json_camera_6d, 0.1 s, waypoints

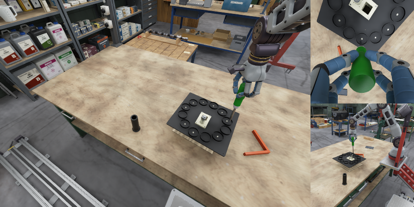R 374 -45 569, 12 69 72, 0 -72 69, 10, tips 20 -13 143, 18 13 143, -18 9 143, -18 -12 143. Base. Head 29 48. Camera 684, 0 -67 -74
{"arm": {"position": [0.374, -0.045, 0.569], "rotation": [-0.993, 0.080, 0.086, 0.002, -0.721, 0.693], "gripper": 0.010, "thumb": [0.020, -0.013, 0.143], "index": [0.018, 0.013, 0.143], "middle": [-0.018, 0.009, 0.143], "ring": [-0.018, -0.012, 0.143]}, "base": [0.000, 0.000, 0.000], "head": [0.510, 0.837]}

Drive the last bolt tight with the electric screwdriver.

{"arm": {"position": [0.365, -0.046, 0.571], "rotation": [-0.985, 0.124, 0.123, -0.005, -0.723, 0.691], "gripper": 0.000, "thumb": [0.019, 0.009, 0.132], "index": [0.018, -0.023, 0.120], "middle": [-0.018, -0.023, 0.119], "ring": [-0.018, 0.021, 0.121]}, "base": [0.000, 0.000, 0.000], "head": [0.508, 0.837]}
